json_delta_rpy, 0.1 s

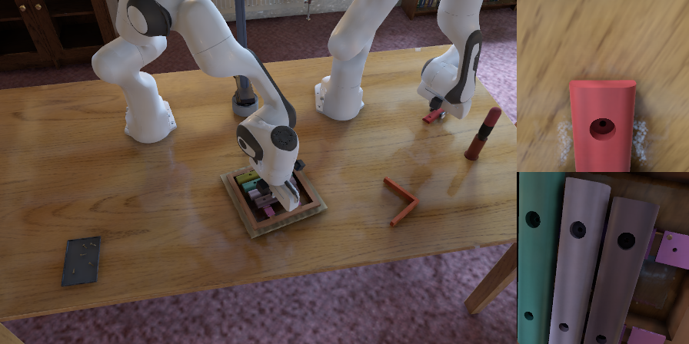R 469 13 81, -18 -6 -98, 88 43 -19, 12. L 155 709 16, 0 -1 -100, 87 50 0, 31. Camera 1261 -161 1137, -63 11 -77, 16 99 0

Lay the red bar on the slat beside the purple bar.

{"right": {"position": {"x": 3.4, "y": -22.7, "z": 2.4}, "rotation": {"roll": 1.2, "pitch": -0.1, "yaw": 6.3}}, "left": {"position": {"x": 0.8, "y": -0.6, "z": 9.4}, "grip": 0.32}}
